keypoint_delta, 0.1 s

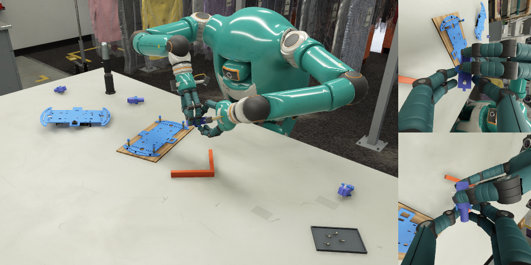R -25 513 1022, 18 88 -44, 34 -48 -81, 11, tips 0 -14 145, 12 17 146, -12 12 146. L 11 519 1031, -59 48 65, -19 -87 46, 26, tips 0 22 145, 12 -21 147, -12 -21 147. Base. Camera 651, 0 48 88, 100 0 0

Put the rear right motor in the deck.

R500500500504495491496505509t500525487i500478490m500479489 L500500500496481510504519490t500510500i500490500m500490500
